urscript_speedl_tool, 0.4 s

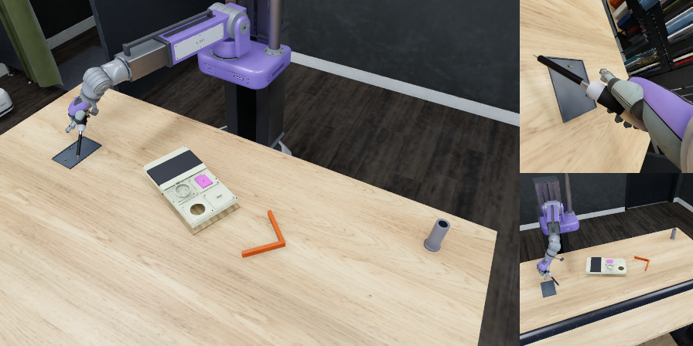R -613 942 1180, 7 97 25, -100 7 -3, 0, tips 65 95 79, 21 44 87, 5 36 82, -11 35 78, -27 40 74. Base. Camera 1021, 1 71 71, 100 -1 0

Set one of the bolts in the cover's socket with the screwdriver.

speedl(in_tool([0.067, -0.062, -0.054, 0.02, -0.07, -0.67]), a=5)
rq_move(255)
set_thumb([0.000, 0.000, 0.000])
set_index([0.000, 0.000, 0.000])
set_middle([0.000, 0.000, 0.000])
set_ring([0.000, 0.000, 0.000])
set_little([0.000, 0.000, 0.000])
set_base([0.000, 0.000, 0.000])
